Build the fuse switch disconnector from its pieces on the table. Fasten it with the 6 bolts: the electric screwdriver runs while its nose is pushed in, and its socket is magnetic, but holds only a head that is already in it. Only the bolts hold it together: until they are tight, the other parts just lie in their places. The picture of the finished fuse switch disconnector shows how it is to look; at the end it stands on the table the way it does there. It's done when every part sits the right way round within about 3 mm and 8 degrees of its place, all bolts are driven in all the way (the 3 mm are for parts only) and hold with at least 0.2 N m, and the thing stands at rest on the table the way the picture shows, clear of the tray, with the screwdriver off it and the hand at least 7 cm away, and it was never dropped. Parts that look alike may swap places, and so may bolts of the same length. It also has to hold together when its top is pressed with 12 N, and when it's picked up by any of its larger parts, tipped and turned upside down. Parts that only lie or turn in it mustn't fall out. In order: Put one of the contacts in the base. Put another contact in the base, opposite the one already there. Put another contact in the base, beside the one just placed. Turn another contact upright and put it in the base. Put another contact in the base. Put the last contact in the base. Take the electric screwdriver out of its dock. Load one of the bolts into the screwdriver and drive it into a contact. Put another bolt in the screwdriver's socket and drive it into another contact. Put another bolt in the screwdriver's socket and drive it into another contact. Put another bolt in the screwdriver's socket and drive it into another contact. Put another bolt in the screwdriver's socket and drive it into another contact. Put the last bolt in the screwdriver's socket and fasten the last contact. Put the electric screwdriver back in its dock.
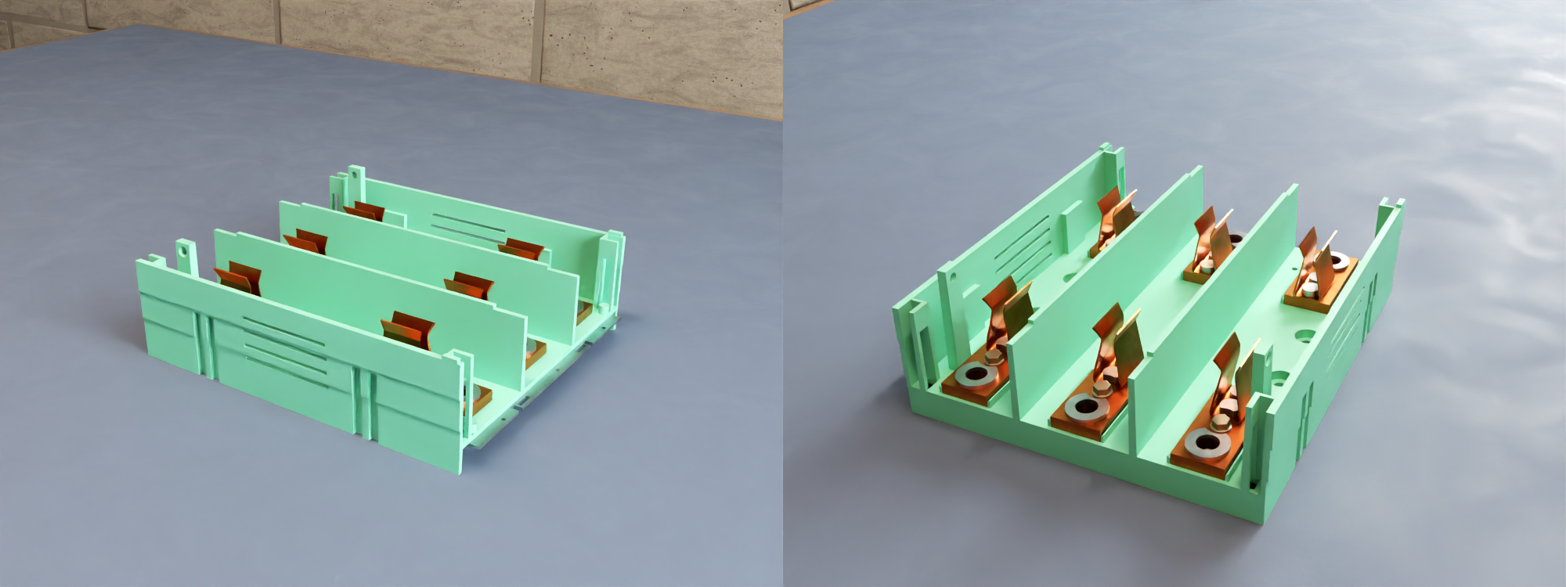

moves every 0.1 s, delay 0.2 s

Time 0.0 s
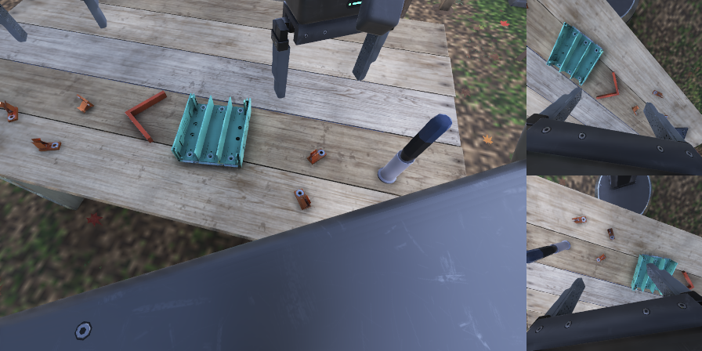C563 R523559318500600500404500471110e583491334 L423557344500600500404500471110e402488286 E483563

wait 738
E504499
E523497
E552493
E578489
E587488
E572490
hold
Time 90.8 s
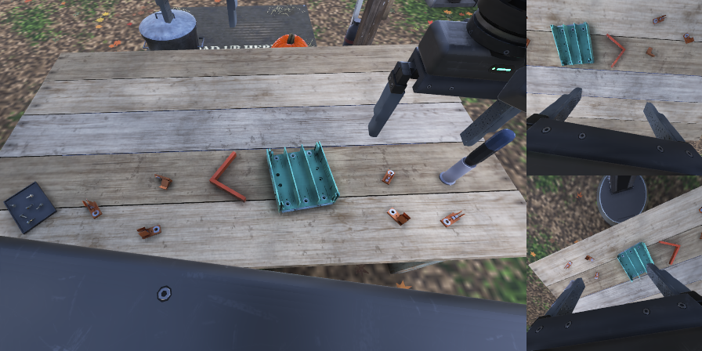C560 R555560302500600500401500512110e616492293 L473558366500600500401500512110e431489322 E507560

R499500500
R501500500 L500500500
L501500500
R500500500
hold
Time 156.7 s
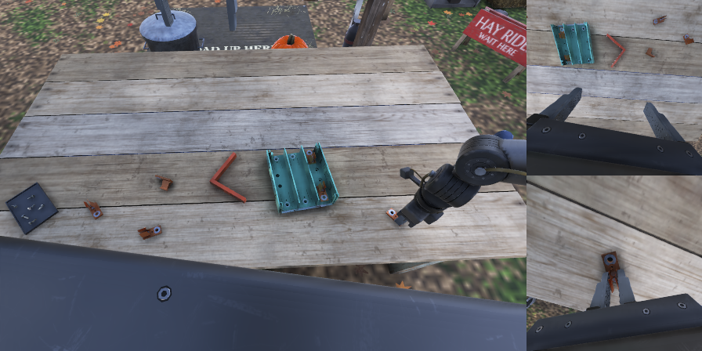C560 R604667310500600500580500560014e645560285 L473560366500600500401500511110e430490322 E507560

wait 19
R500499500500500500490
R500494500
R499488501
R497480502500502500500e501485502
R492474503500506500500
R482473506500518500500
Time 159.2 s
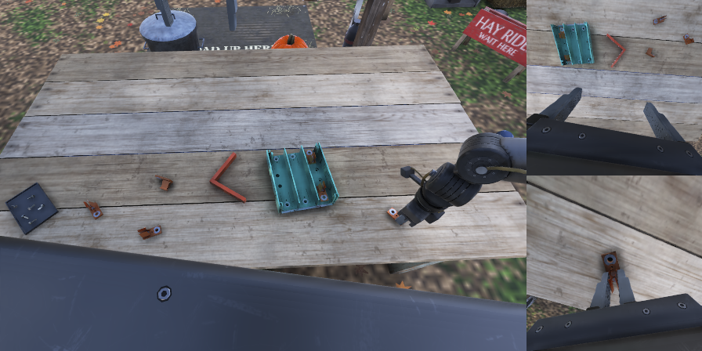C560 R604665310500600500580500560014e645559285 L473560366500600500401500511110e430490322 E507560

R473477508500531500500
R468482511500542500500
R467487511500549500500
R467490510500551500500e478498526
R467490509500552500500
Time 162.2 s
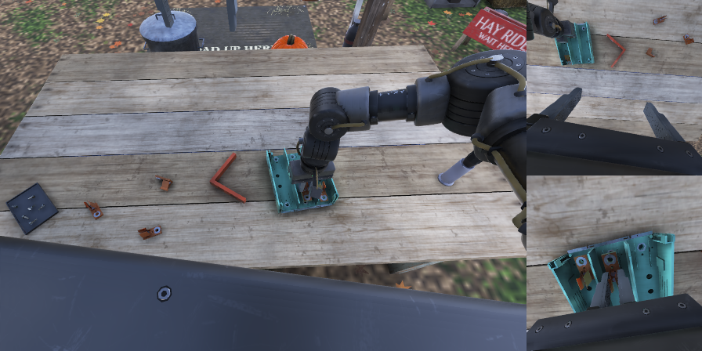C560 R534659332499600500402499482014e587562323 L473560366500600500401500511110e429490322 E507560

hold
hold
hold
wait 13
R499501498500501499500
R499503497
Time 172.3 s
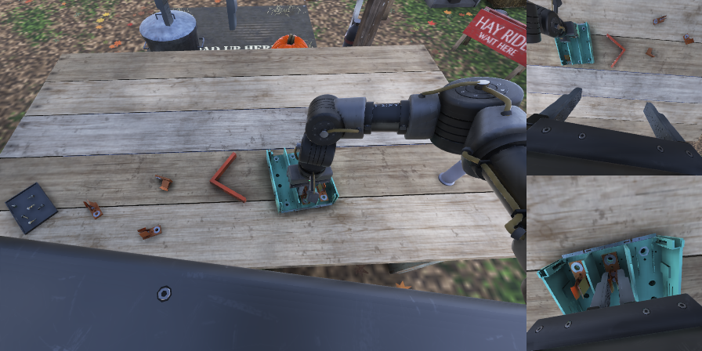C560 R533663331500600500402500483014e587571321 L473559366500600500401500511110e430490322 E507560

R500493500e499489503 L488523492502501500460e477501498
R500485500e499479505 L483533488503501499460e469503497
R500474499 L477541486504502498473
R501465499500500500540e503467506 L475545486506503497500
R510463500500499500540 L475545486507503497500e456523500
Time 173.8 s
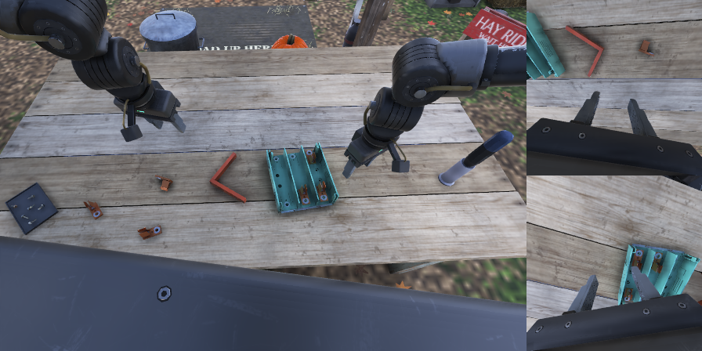C560 R568634334500600500417500444060e617539312 L445613348509596527403502523050e385519319 E507560

R555480504500475500500 L474548483508503498500e461554471
R557480505500475500500 L474546483509503498500
R557478506500475500500e524483473 L474544483509503499500
R556479507500475499500 L476543485507503499500
R556480507500475499500 L480543489505502499500
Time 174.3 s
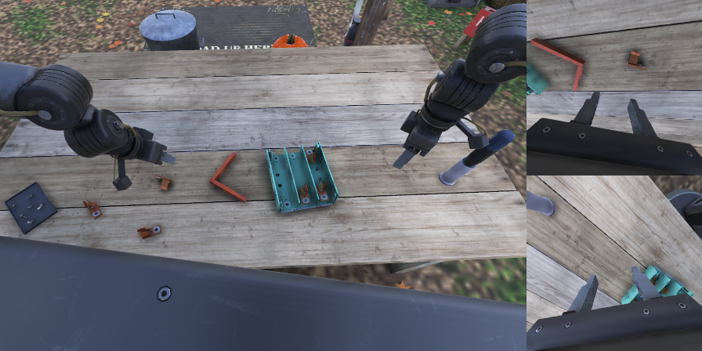C560 R594623337500600500447500415060e633530298 L433635340513591539404502529050e367544308 E507560

R556482506500475500500 L486539494503501499500
R557480506500475500500 L491531499
R556479507500476500500 L497522501501500500500
R554479507500477499500e502486490 L500514502
R552480507500480499500 L501507502
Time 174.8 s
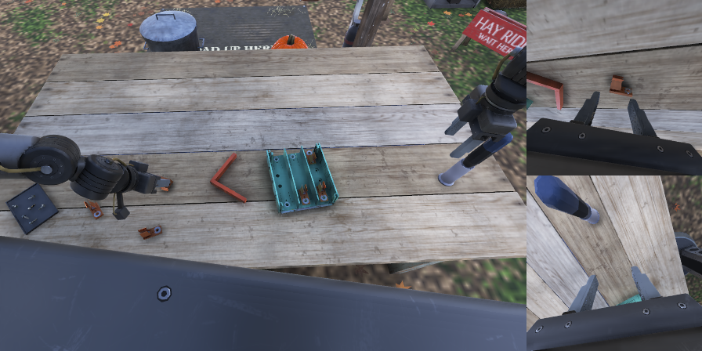C560 R621614341499600500485500401060e642525287 L424656336515588546405500531050e359559295 E507560

R548482507500484499500
R542484505500490499500 L500500500
R535487504500494499500
R526491503
R516494502500499500500
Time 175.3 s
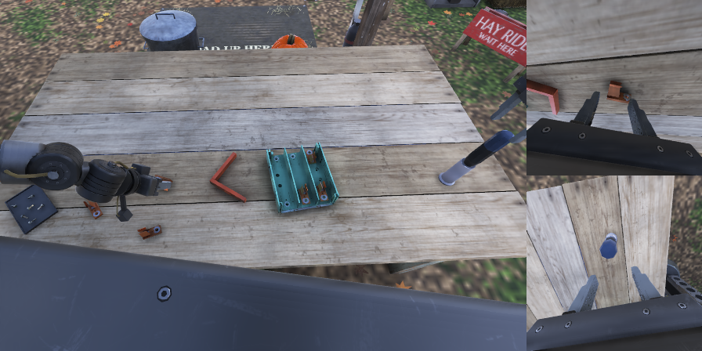C560 R645604344500600500515500401060e642520285 L424659336515588546405499531050e359561295 E507560

R507497501
L500500500
R500500500
hold
hold
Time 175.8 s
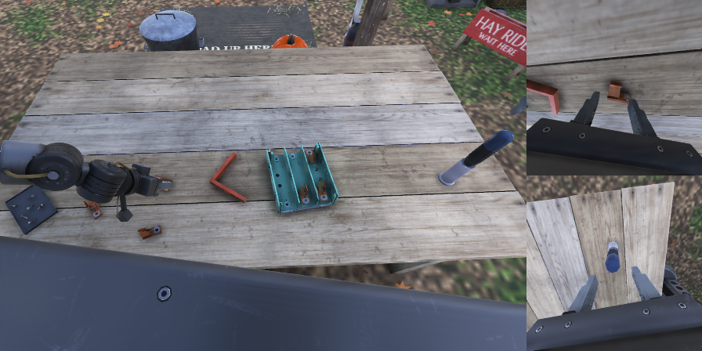C560 R652601345500600500517500401060e641519286 L424659336515588546405499531050e359561295 E507560

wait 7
L501504500
L501509500
L502515501
L502518503
L502516503
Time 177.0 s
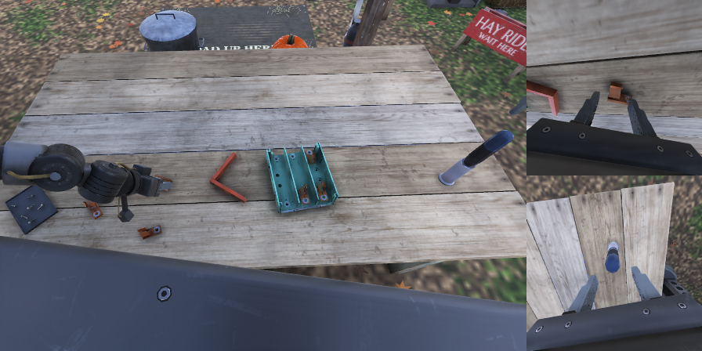C560 R652601345500600500517500401060e641519286 L424660336515588546405499531050e360562295 E507560

L500511503
L500506501
hold
L500501500
L499501500500500500468
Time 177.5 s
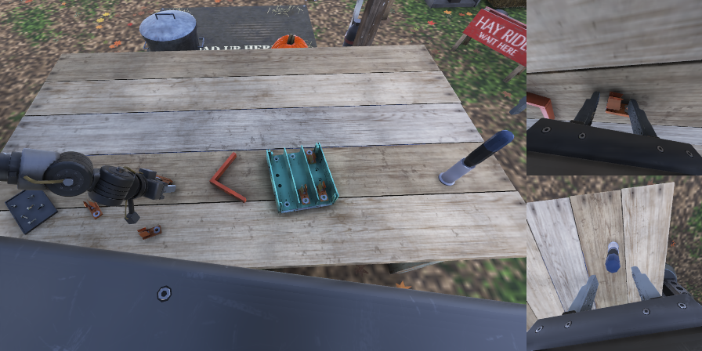C560 R652602345500600500517500401060e641519286 L425666337515588546405499531050e362566297 E507560

hold
hold
hold
hold
hold
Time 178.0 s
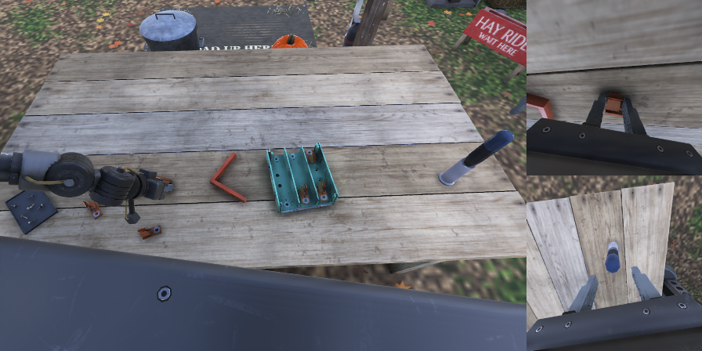C560 R652601345500600500517500401060e641519286 L424667338515588546405499531023e362566297 E507560

L500499500500500500495
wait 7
L501499499500500500490
L501493499
L502486499499500499500
L503477500495497496500
L506473498487494491500
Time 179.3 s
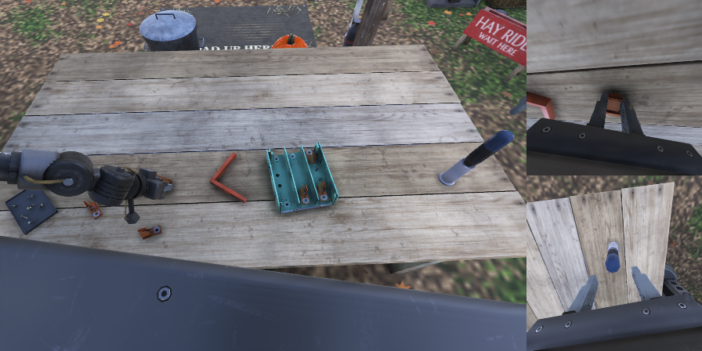C560 R652601345500600500517500401060e641519286 L425665337515588546405500531023e362566297 E507560

L511475495475488485500e504472512
L515482491465484481500
L519489491458481481500
L520494490455480483500
L522496489453480485500
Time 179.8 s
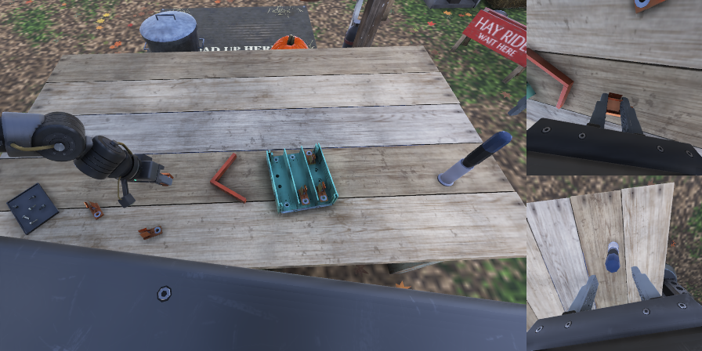C560 R652602345500600500517500401060e641520286 L429657336527593523404524515022e362557300 E507560

L523498488452481488500e531510533
L524500489451483490500
L523502490451485493500
L521504491452487496500e553540533
L519506491455490498500e564547531
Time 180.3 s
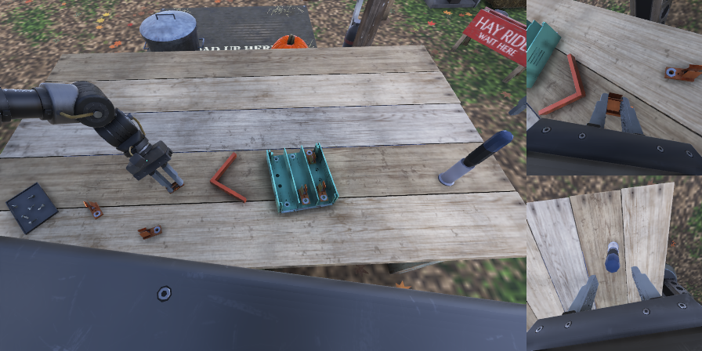C560 R652602345500600500517500401060e641519286 L440655330552576461417534455022e374559314 E507560

L518510491464493499500
L516513494475495500500
L510515496487498500500
L504514499
L500511500
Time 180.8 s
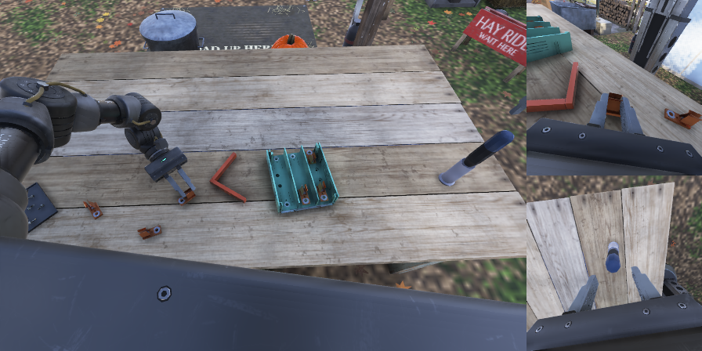C560 R652602345500600500517500401060e641519285 L448659327561542433426501433022e401577327 E507560

L499507500
L500504500
hold
hold
hold
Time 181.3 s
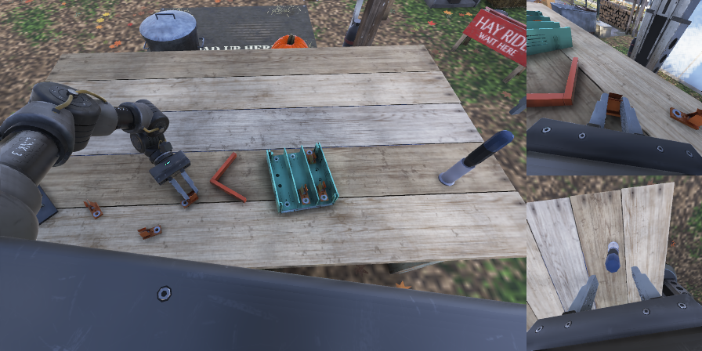C560 R652602345500600500517500401060e641519286 L449662327562540432426500433022e409581329 E507560

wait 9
L500501499500500500528
hold
hold
hold
L500500500
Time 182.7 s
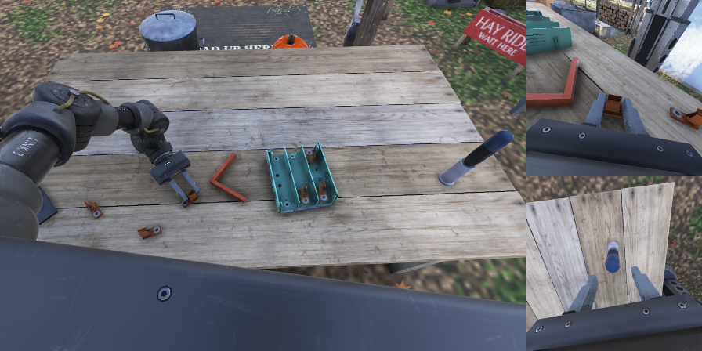C560 R652602345500600500517500401060e641519286 L449663327561540432426500433038e409581329 E507560

hold
hold
L500499500502501500500
L500496500506502499500
L500494499515506498500
L499493499526512497500
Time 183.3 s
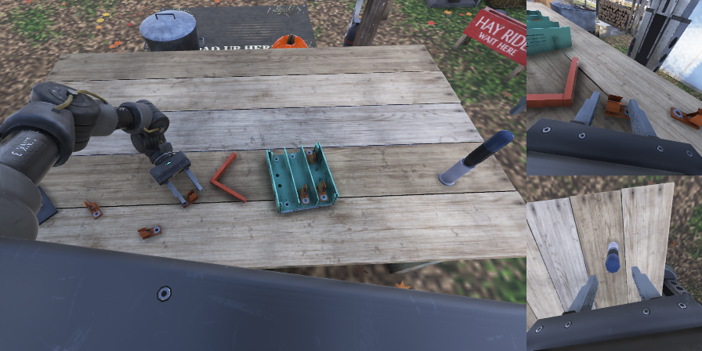C560 R652602345500600500517500401060e641519286 L449663327561541432425501434050e409581329 E507560

L499492500536519496500
L499491502542524496500
L500491502543528497500
L500493503542531499500
L500498502539535502500
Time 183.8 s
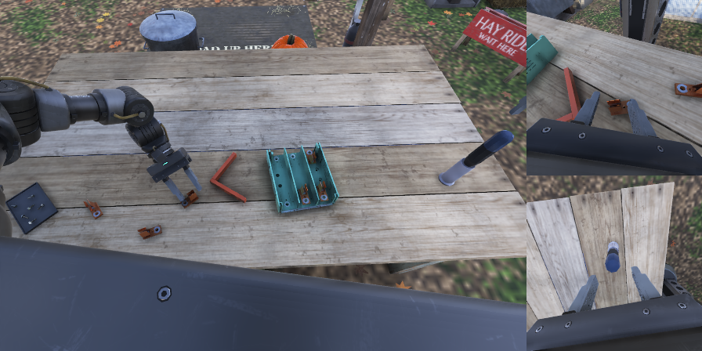C560 R652601345500600500517500401060e641519286 L449659327547570446412532465050e390572323 E507560

L500504502536537505500
L499507501533538508500e512487511
L498508502530538510500
L498507502524534511500
L499507501519529511500
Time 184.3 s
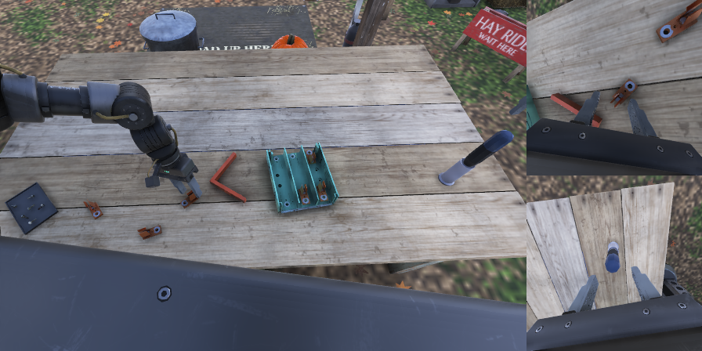C560 R652602345500600500517500401060e641519286 L449660327519596478412526540050e386563323 E507560

L500506501513520509500
L501506500508513506500
L500505500504506503500
hold
hold
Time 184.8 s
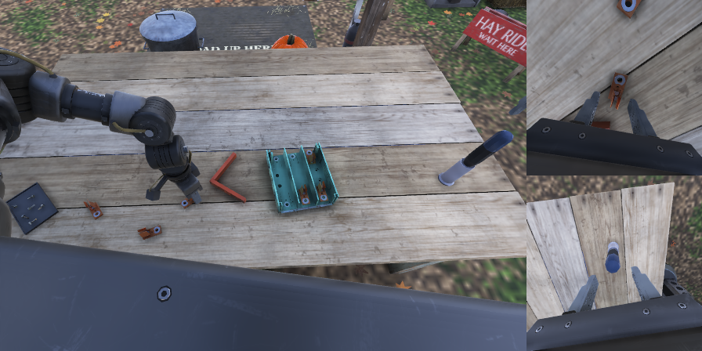C560 R652602345500600500517500401060e641519286 L448663328501600499431501573050e395563329 E507560

hold
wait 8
L499502500500501500500
L498504500
L497506500
L498506500
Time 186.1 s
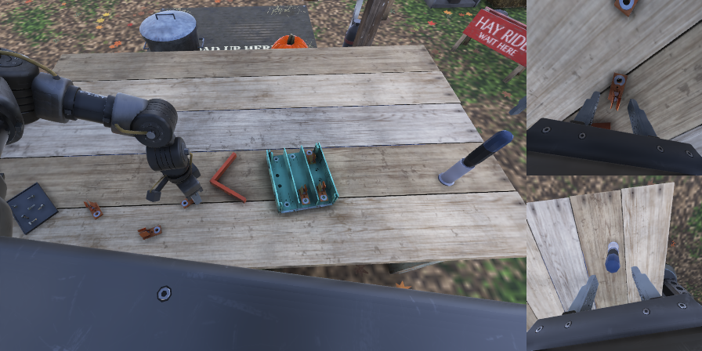C560 R652602345500600500517500401060e641519286 L448664328500600500433500574050e396563329 E507560

L499505500
hold
hold
hold
L500500500500501500460
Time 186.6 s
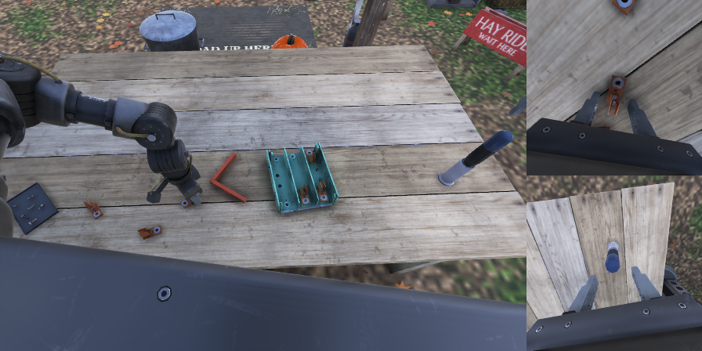C560 R652602345500600500517500401060e641519286 L448666328500600500433500575050e396565328 E507560

L500500500500501500460
L500500500500500500460
L500500500500500500465
Le502497502
hold
hold
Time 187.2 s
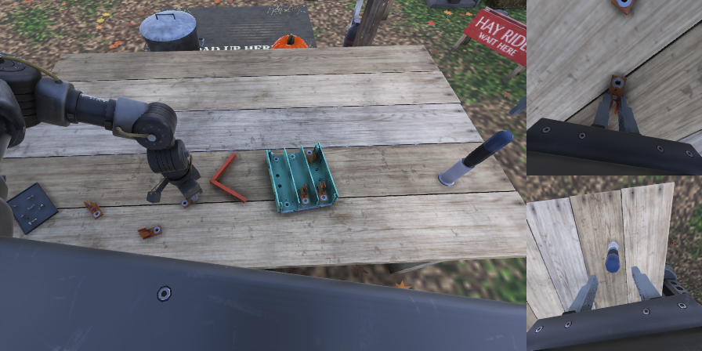C560 R652602345500600500517500401060e641519286 L448666328500600500434500575013e396565328 E507560

hold
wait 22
L500499499500500500490
L500495499
L500489499
L502481501500501500500
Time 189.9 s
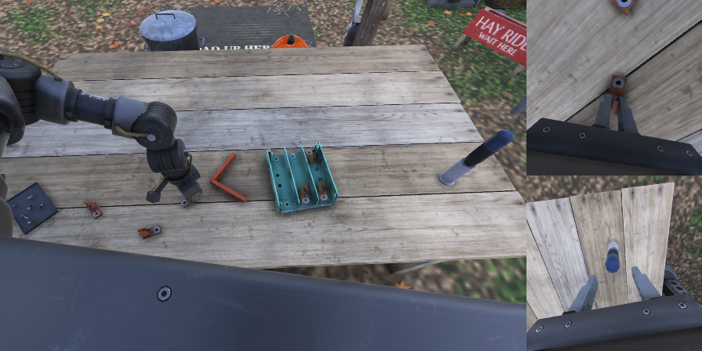C560 R652601345500600500517500401060e641519286 L448665328500600500434500575013e396564329 E507560

L506476502500504500500
L518474507500512500500
L530476512500521501500
L540481516500531501500
L544484518500539500500e545484518
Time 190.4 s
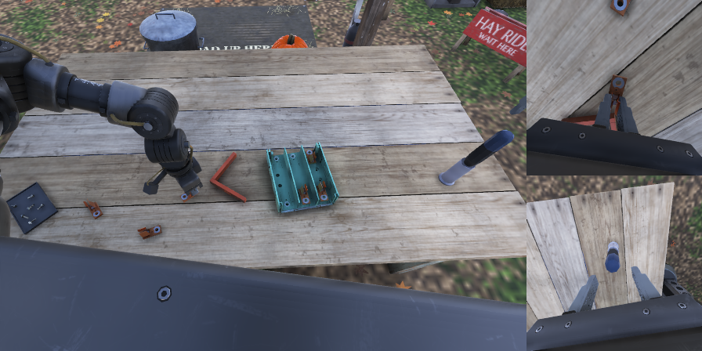C560 R652601345500600500517500401060e641519286 L452656330500600501442500581013e398558331 E507560

L543488517500543500500
L541488517500544500500
L541489516500544500500
L543489515500544500500
L545490514500544500500e546486506
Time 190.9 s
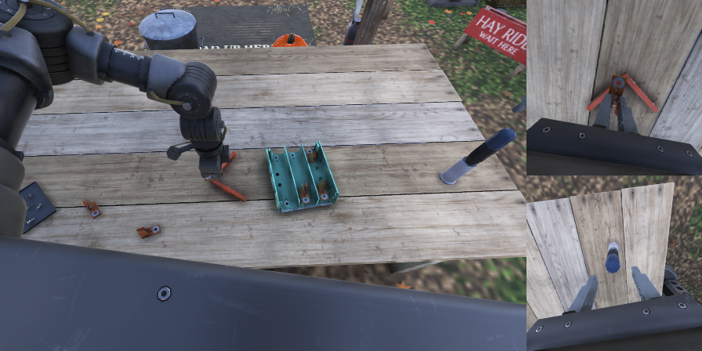C560 R652600345500600500517500401060e641518286 L472648338500600500503500600013e417550338 E507560

Re503499500 L546489514500544500500
L545489516501544500500
L545487518501544499500
L542492518500543499500
L540492519500542500500
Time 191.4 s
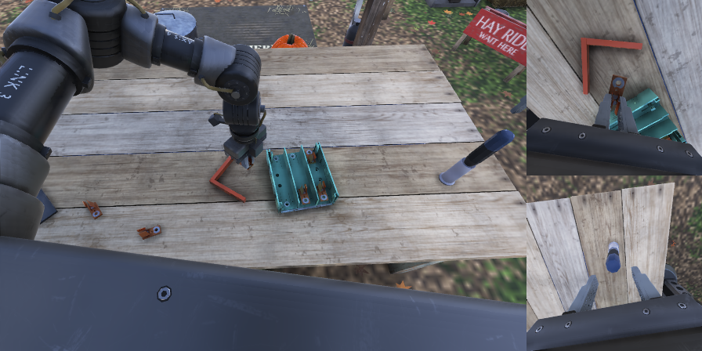C560 R652601345500600500517500401060e641519286 L494644345500600500569500572013e439544341 E507560

L540496519501536500500
L538498517501527500500
L528506512500516499500
L517512506500508499500
L506515503
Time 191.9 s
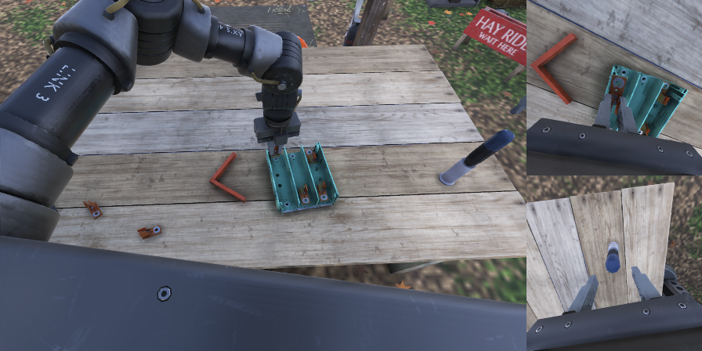C560 R652601345500600500517500401060e641519286 L513642354500600500598500522013e460541339 E507560

L502512501
L500507500
hold
hold
hold
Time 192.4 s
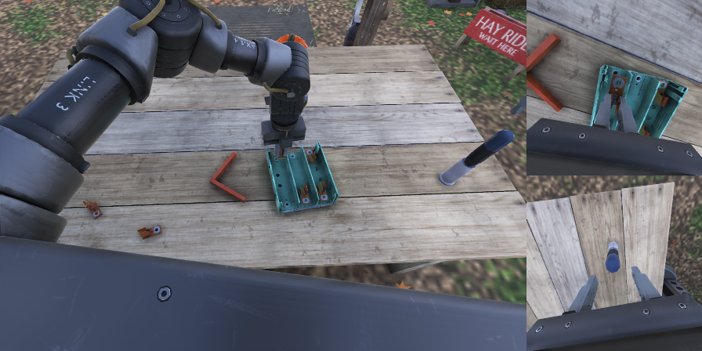C560 R652601345500600500517500401060e641519286 L516647355501600500598499518013e465545337 E507560

hold
hold
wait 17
L499505499
L497512499500500501500
L496522499
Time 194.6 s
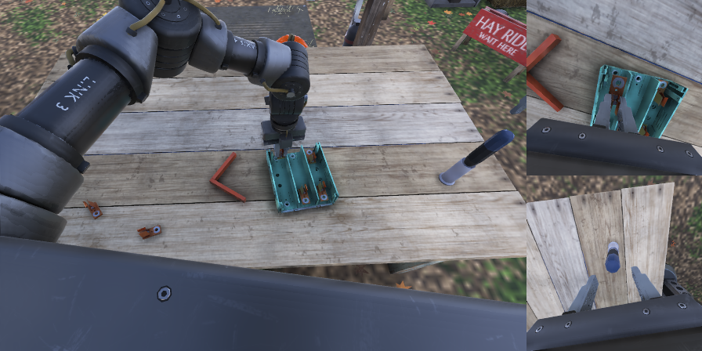C560 R652601345500600500517500401060e641519286 L516647355501600500598499518013e465545337 E507560

L497529500
L498526501
L499518501
L500508501
L500503500
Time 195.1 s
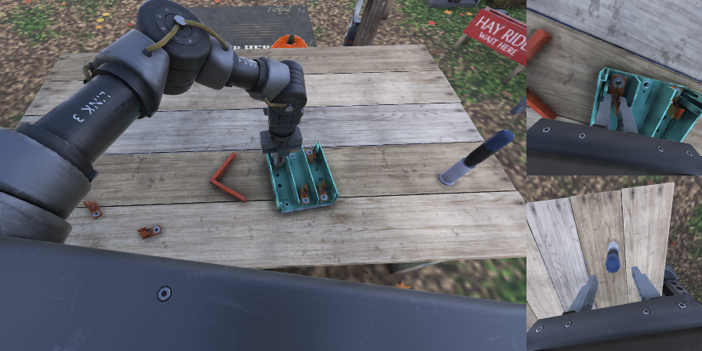C560 R652601345500600500517500401060e641519286 L515658355500600500598500518013e467553337 E507560

hold
L500500500500501500500
hold
hold
hold
hold
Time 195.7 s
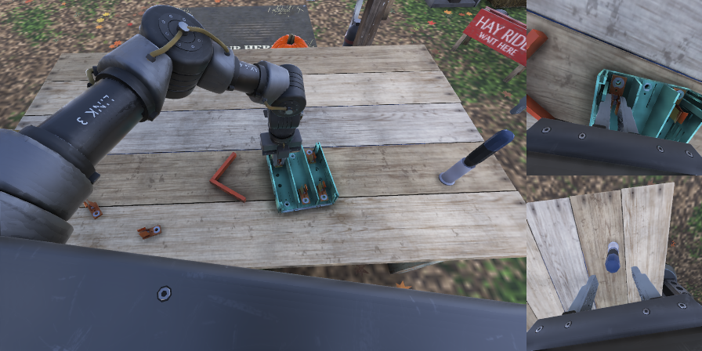C560 R652601345500600500517500401060e641519286 L515659355500600500599500517013e467555336 E507560

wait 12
L499501499
L499503499501499499500
L499504499
L500504500
L500504500
L500504500
L500503500
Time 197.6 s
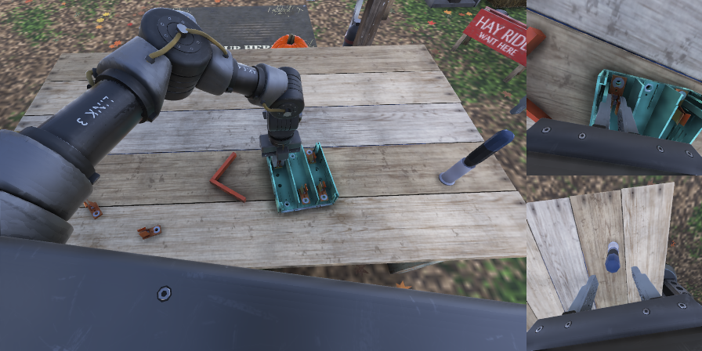C560 R652601345500600500517500401060e641519286 L515661355501600501598499518013e467556336 E507560

L500502500
hold
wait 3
Le496509500
hold
hold
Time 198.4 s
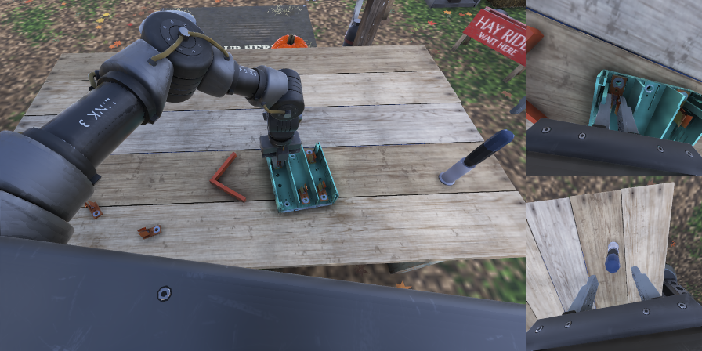C560 R652601345500600500517500401060e641519286 L515662355501600501598499518013e467557336 E507560

hold
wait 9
L499501500
L499499500499500500500
L499498500
L499499500
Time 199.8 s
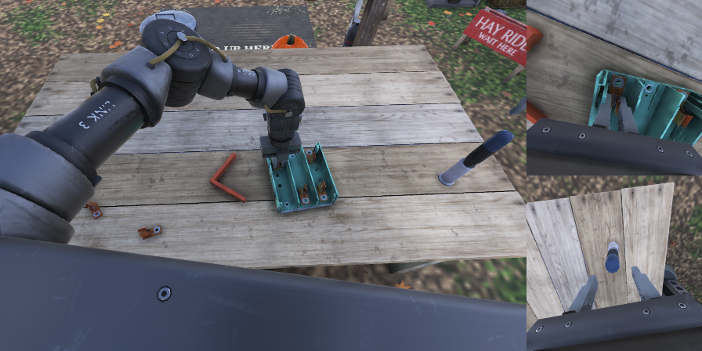C560 R652602345500600500517500401060e641520286 L515662355501600501598499518013e466559336 E507560

L499501500
L500503500
hold
L500503500
hold
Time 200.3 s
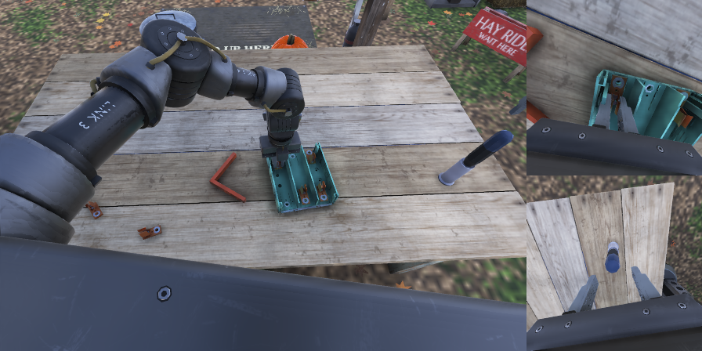C560 R652602345500600500517500401060e641520286 L515662355501600500598499518013e466559336 E507560

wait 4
Le497512499
hold
hold
L499503500
hold
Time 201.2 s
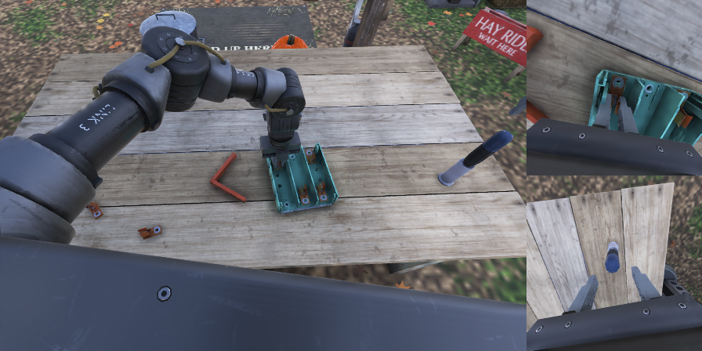C560 R652602345500600500517500401060e641520286 L515662356501600500598499518013e465562336 E507560

hold
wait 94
L499503500500501501514
L499503500500501501506
hold
hold
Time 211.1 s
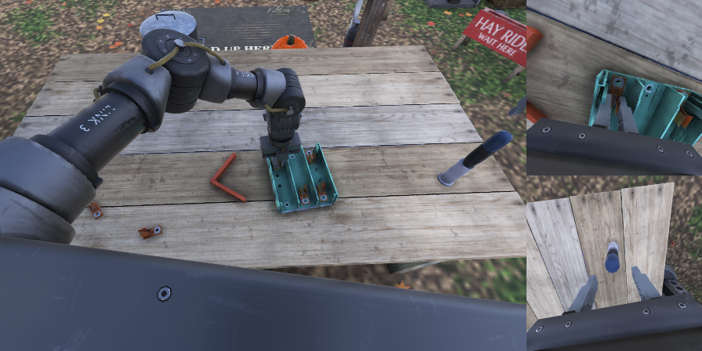C560 R652602345500600500517500401060e641520286 L515663356500600500598500517018e465562336 E507560

L500498499
L500492499
L500483500
L499472501
L497466501500500500517
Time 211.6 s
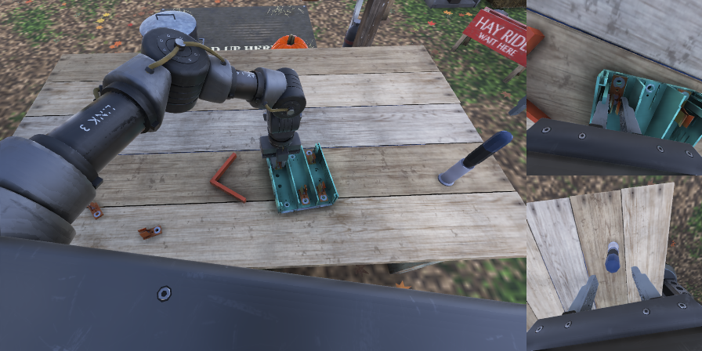C560 R652602345500600500517500401060e641520286 L515663355500600500599500517019e465562336 E507560

L489468498500499500500
L479477495
L465487490500498500500
L454494488500496500500
L446498485499495500500
